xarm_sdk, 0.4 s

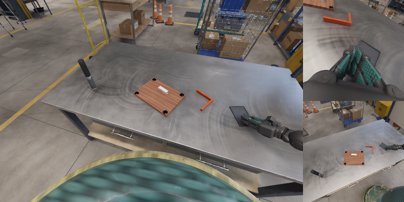R 607 -457 36, 68 53 -50, 61 -79 0, 6. Camera 126 13 663, 63 12 -77, 19 -98 0
arm.set_servo_cartesian([606.9, -456.6, 36.4, -179.6, -59.8, 37.4])
arm.set_gripper_position(46)

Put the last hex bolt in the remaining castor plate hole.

arm.set_servo_cartesian([612.3, -444.4, 71.5, -178.7, -60.1, 35.7])
arm.set_gripper_position(0)
